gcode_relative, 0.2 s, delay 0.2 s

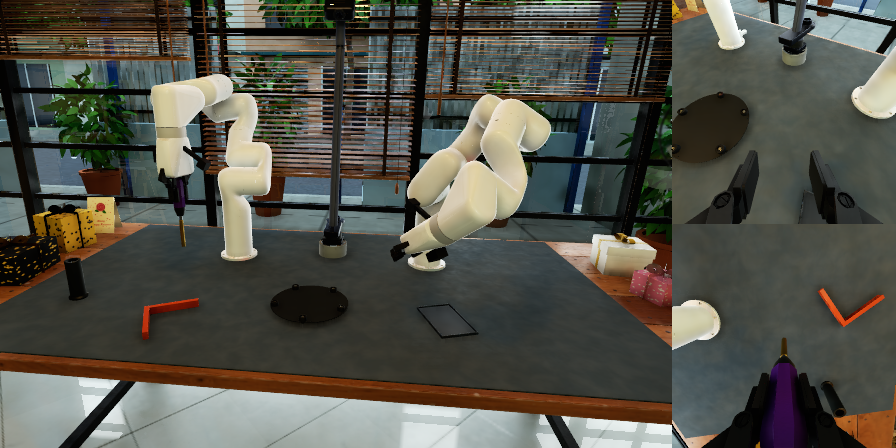R 317 -406 283, 0 1 -100, 98 -20 -1, 29. L 399 229 169, -64 -46 -62, -58 82 -1, 52. Camera 1378 136 528, -95 -9 -29, -10 100 2

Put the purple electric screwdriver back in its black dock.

T1 G91 G1 X10.4 Y-41.8 Z3.6 A0.0 B0.0 C0.0 S0.4
